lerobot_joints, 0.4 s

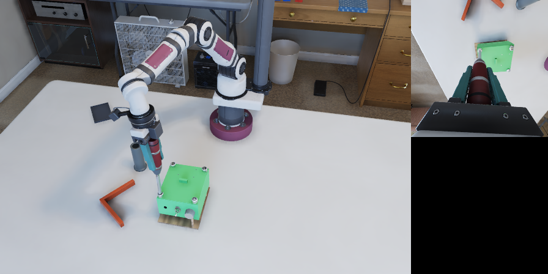R joints 18 37 63 -22 97 -129, 468 -124 1015, 3 12 -99, -98 18 -1, 34. Camera 1150 214 1787, -71 -20 -68, -24 97 -3
{"j1.pos": 18.4, "j2.pos": 36.6, "j3.pos": 62.8, "j4.pos": -22.3, "j5.pos": 97.0, "j6.pos": -129.0, "grip.pos": 42}

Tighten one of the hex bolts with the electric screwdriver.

{"j1.pos": 18.5, "j2.pos": 36.9, "j3.pos": 62.7, "j4.pos": -22.1, "j5.pos": 97.3, "j6.pos": -129.2, "grip.pos": 30}
